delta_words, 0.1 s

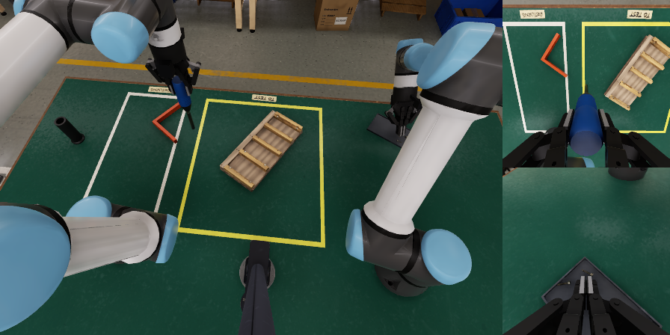R 548 806 588, 8 74 -67, -99 -1 -13, 2. L -190 534 528, 0 100 0, 99 0 -10, 35. Camera 845, 0 88 47, 100 0 0

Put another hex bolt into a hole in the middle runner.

R left 9 up 15 ccw 1 tipleft 2 close 2 L up 1 tipaway 0 close 15
